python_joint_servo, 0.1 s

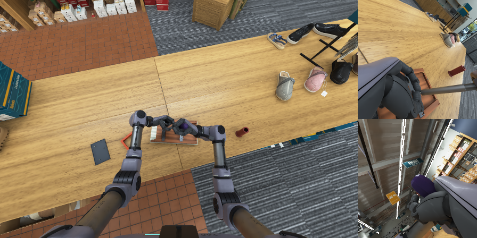R joints 2 -5 90 110 -86 -17, 372 35 1063, -52 83 19, 79 39 48, 0, tips 35 64 102, 21 39 66, 5 38 66, -11 34 62, -26 31 59. L joints 16 -2 72 58 -85 6, 456 34 873, -54 -77 -35, -83 42 36, 0, tips 16 -40 107, 21 -51 109, 5 -44 65, -12 -42 58, -28 -39 53. Torso joints 558. Base. Head 0 69. Camera 216 0 1645, 36 0 -93, 0 -100 0
right.servo_j([0.040, -0.091, 1.569, 1.928, -1.501, -0.296])
right.gripper.move(0.000)
right.move_thumb(0.035, 0.064, 0.102)
right.move_index(0.021, 0.039, 0.066)
right.move_middle(0.005, 0.038, 0.066)
right.move_ring(-0.011, 0.034, 0.062)
right.move_little(-0.026, 0.031, 0.059)
left.servo_j([0.285, -0.042, 1.258, 1.012, -1.477, 0.111])
left.gripper.move(0.000)
left.move_thumb(0.016, -0.040, 0.107)
left.move_index(0.021, -0.051, 0.109)
left.move_middle(0.005, -0.044, 0.065)
left.move_ring(-0.012, -0.042, 0.058)
left.move_little(-0.028, -0.039, 0.053)
torso.move(0.558)
base.move(0.000, 0.000, 0.000)
head.move(0.000, 1.200)

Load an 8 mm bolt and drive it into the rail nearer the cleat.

right.servo_j([0.041, -0.091, 1.571, 1.925, -1.503, -0.296])
right.move_thumb(0.035, 0.065, 0.102)
right.move_index(0.019, 0.046, 0.059)
right.move_middle(0.008, 0.047, 0.058)
right.move_ring(-0.009, 0.042, 0.054)
right.move_little(-0.026, 0.040, 0.046)
left.servo_j([0.381, -0.056, 1.134, 0.958, -1.579, 0.066])
left.move_thumb(0.017, -0.043, 0.106)
left.move_index(0.021, -0.049, 0.107)
left.move_middle(0.005, -0.044, 0.066)
left.move_ring(-0.011, -0.041, 0.059)
left.move_little(-0.027, -0.039, 0.052)
